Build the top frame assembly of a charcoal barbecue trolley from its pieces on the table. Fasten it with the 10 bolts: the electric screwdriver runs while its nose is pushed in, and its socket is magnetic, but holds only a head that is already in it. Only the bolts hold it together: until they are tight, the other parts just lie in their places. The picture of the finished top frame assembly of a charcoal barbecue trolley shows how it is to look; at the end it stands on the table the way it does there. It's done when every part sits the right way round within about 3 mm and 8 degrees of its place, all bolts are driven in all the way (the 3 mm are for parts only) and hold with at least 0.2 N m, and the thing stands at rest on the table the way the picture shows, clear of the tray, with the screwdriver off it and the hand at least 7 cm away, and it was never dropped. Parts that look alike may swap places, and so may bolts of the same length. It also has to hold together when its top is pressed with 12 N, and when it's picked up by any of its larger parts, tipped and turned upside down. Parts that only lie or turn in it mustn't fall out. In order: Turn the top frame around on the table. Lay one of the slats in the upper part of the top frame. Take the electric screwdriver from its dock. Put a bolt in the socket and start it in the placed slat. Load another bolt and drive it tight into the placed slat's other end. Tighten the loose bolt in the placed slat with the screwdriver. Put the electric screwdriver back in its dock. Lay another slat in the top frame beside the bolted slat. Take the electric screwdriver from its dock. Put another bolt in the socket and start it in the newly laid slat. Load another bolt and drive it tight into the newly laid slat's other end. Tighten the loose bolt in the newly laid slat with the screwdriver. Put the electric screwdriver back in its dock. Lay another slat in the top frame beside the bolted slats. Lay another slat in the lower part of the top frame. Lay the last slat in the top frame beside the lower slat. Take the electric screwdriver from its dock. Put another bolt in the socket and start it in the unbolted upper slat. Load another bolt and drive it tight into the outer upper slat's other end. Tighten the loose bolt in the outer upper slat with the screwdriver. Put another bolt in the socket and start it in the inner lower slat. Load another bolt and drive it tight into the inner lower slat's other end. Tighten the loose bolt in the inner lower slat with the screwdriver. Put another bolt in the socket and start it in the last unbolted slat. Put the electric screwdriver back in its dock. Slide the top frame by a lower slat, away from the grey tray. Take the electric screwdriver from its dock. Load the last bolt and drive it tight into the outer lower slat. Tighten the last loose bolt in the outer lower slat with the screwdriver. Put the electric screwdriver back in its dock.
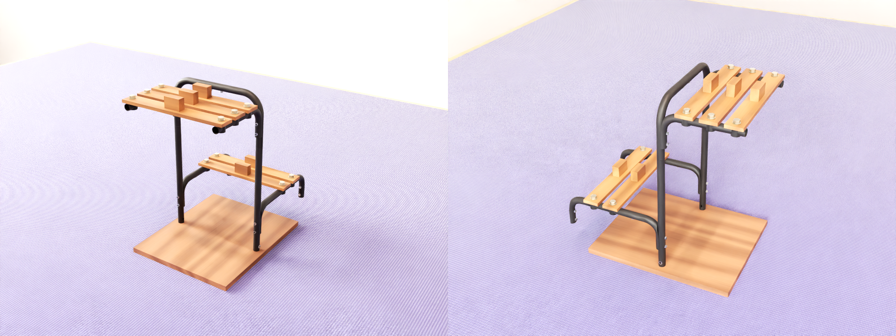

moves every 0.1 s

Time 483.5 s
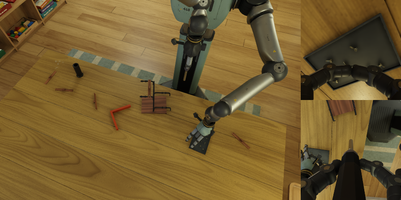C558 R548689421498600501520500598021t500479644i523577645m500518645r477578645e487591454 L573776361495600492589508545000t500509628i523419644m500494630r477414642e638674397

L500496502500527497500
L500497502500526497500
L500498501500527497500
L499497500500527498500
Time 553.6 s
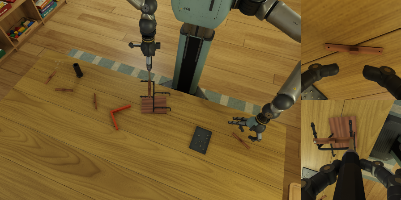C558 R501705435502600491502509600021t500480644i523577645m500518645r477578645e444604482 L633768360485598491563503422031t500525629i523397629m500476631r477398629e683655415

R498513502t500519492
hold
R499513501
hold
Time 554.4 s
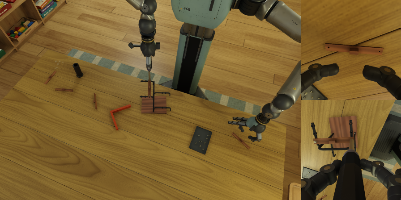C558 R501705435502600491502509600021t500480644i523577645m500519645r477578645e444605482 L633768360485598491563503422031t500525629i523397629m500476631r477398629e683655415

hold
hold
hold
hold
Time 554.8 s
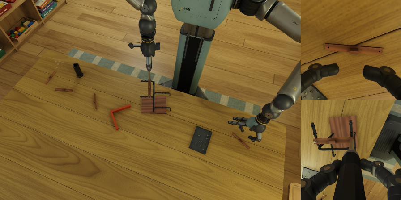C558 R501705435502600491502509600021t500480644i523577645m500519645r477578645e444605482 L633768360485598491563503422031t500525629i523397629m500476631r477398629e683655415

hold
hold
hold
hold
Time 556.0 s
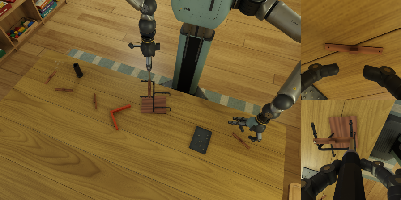C558 R501706435502600491502509600021t500480644i523577645m500519645r477578645e444605482 L633768360485598491563503422031t500525629i523397629m500476631r477398629e683655415

hold
hold
hold
hold
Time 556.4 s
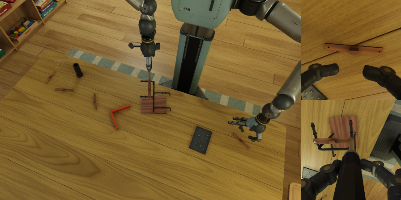C558 R501706435502600491502509600021t500480644i523577645m500519645r477578645e444605482 L633768360485598491563503422031t500525629i523397629m500476631r477398629e683655415

hold
hold
hold
hold
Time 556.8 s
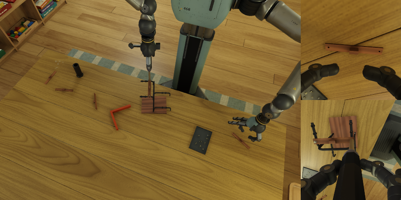C558 R501706435502600491502509600021t500480644i523577645m500519645r477578645e444605482 L633768360485598491563503422031t500525629i523397629m500476631r477398629e683655415

hold
hold
hold
hold
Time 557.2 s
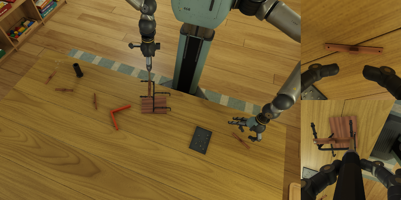C558 R501706435502600491502509600021t500480644i523577645m500519645r477578645e444605482 L633768360485598491563503422031t500525629i523397629m500476631r477398629e683655415

hold
hold
hold
hold
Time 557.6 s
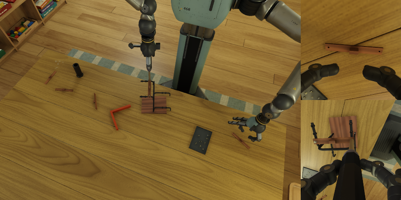C558 R501706435502600491502509600021t500480644i523577645m500519645r477578645e444605482 L633768360485598491563503422031t500525629i523397629m500476631r477398629e683655415

hold
hold
hold
hold
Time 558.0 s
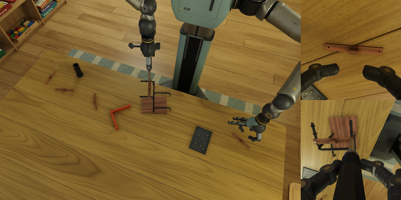C558 R501706435502600491502509600021t500480644i523577645m500519645r477578645e444605482 L633768360485598491563503422031t500525629i523397629m500476631r477398629e683655415

hold
hold
hold
hold
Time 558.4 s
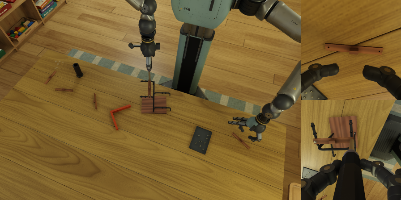C558 R501706435502600491502509600021t500480644i523577645m500519645r477578645e444605482 L633768360485598491563503422031t500525629i523397629m500476631r477398629e683655415

hold
hold
hold
R498511502
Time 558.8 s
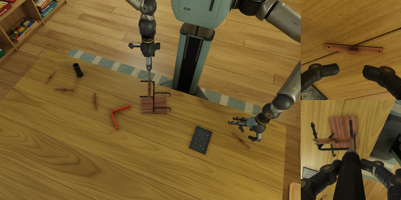C558 R501706435502600491502509600021t500480644i523577645m500519645r477578645e444605482 L633768360485598491563503422031t500525629i523397629m500476631r477398629e683655415

R498507503
R498503504
R498499504e500497501
R499496504500500501500
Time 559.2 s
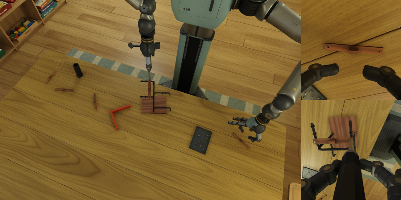C558 R500705435503600491502509600021t500480644i523577645m500518645r477578645e444604483 L633768360485598491563503422031t500525629i523397629m500476631r477398629e683655415

R505496502501501505500
R510499500502501509500
R514499498503500511500
R514500499503500511500
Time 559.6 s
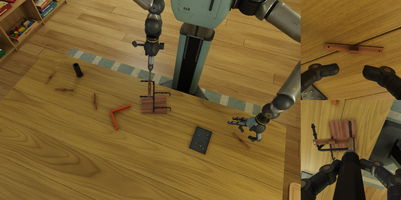C558 R504704435492599493501507600021t500479644i523577645m500518645r477578645e453599473 L633768360485598491563503422031t500525629i523397629m500476631r477398629e683655415

R513501499502501511500
R513501499502501511500
R513501499502500511500e543492472
R513502499502500511500e549489475
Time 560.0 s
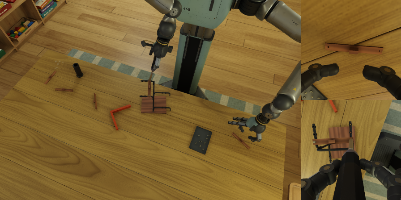C558 R509705434476597497501503600021t500479644i523577645m500518645r477578645e469595461 L633768360485598491563503422031t500525629i523397629m500476631r477398629e683655415

R513503499502500511500e552488478
R513504498502501511500
R512504499502501511500e542507478
R511504499502500510500
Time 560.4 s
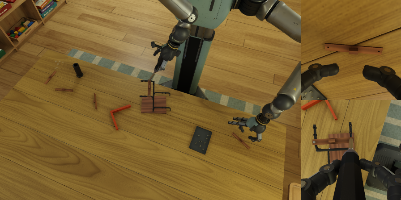C558 R515706433460592500502500600021t500479644i523577645m500518645r477578645e489593451 L633768360485598491563503422031t500525629i523397629m500476631r477398629e683655415

R507502500501500506500
R503498501
R501493501
R500489501
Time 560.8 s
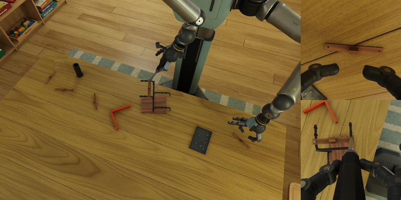C558 R517706432455589501502500600021t500479644i523577645m500518645r477578645e496594449 L633768360485598491563503422031t500525629i523397629m500476631r477398629e683655415

R498484498500500498500
R495480493500500496500
R488479483499500492500
R482481474499500487500
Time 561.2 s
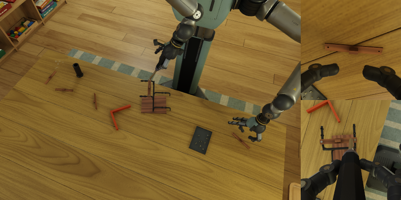C558 R515699428461592501502500600021t500479644i523577645m500518645r477578645e488590455 L633768360485598491563503422031t500525629i523397629m500476631r477398629e683655415

R475486468500500483500
R472491464500500481500
R474496466499500482500
R478498470499500484500
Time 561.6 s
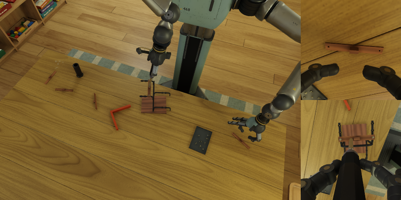C558 R504695412487599501502499600021t500479644i523577645m500518645r477578645e468594463 L633768360485598491563503422031t500525629i523397629m500476631r477398629e683655415

R485500480499500489500e483511506
R491502489499500493500
R497502496
R499501500
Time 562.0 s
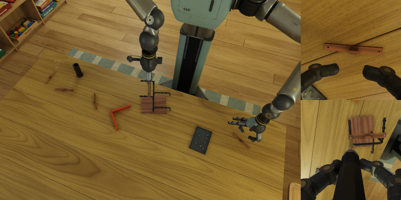C558 R500696406499600501502499600021t500479644i523577645m500518645r477578645e463597465 L633768360485598491563503422031t500525629i523397629m500476631r477398629e683655415

R500500501
R500500502
hold
hold
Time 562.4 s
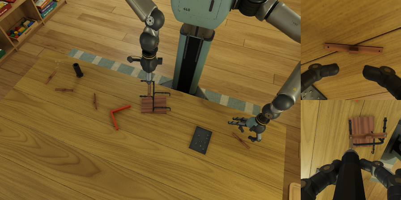C558 R500697406499600501502499600021t500479644i523577645m500518645r477578645e463598464 L633768360485598491563503422031t500525629i523397629m500476631r477398629e683655415

hold
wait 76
R499499501499503500500
R500499501499507500500
R500499502500513500500
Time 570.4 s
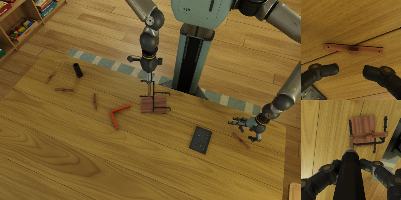C558 R501697406499600500507500600021t500479644i523577645m500518645r477578645e462598465 L633768360485598491563503422031t500525629i523397629m500476631r477398629e683655415

R499498502500519500500
R499498502499523500500
R499499502499524500500
R499499502500521500500e500503497
